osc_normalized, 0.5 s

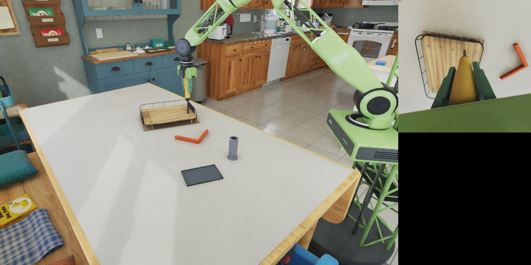R 926 -180 173, 0 -1 -100, -77 63 0, 34. Base. Camera 638 1105 600, 15 -87 -47, -99 -17 -1

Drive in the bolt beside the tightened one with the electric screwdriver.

[0.002, 0.004, -0.009, 0.000, 0.000, 0.000, 0.99, 0.000, 0.000, 0.000]
